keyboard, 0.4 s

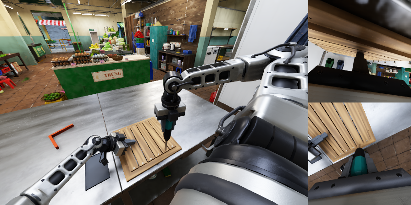R 59 339 324, 0 100 1, 97 0 26, 32. L -117 495 366, 62 60 51, -64 0 77, 0. Base. Head -47 33. Camera 1294, 0 54 84, 100 0 0

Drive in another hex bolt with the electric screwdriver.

R> f5 x32
